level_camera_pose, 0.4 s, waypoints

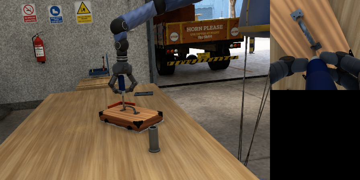R -91 307 1276, -7 100 1, -97 -6 -22, 18, tips 0 -21 157, 15 17 159, -15 22 159. Base. Camera 1222, -2 23 97, 100 8 0
R477577569493600501403494478018t500500500i500500500m500500500 B500500500

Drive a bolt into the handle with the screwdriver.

R477577569494600501402494479004t500513494i500492496m500483492
